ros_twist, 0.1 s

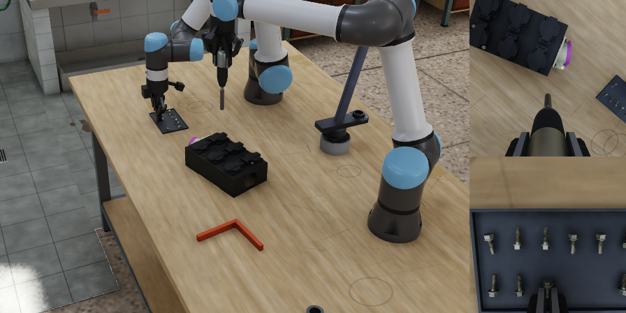R 490 -387 789, 2 1 -100, 0 100 1, 3. L 343 -164 1075, 1 2 -100, 65 -76 -1, 34. Camera 1084 1538 1946, -35 -76 -55, -91 41 2

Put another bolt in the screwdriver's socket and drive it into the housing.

right_twist: {linear: {x: -0.001, y: 0.000, z: 0.060}, angular: {x: 0.00, y: 0.00, z: 0.00}}
right_gripper: {position: 0.000}
left_twist: {linear: {x: 0.000, y: 0.000, z: 0.000}, angular: {x: 0.00, y: 0.00, z: 0.00}}
left_gripper: {position: 0.024}
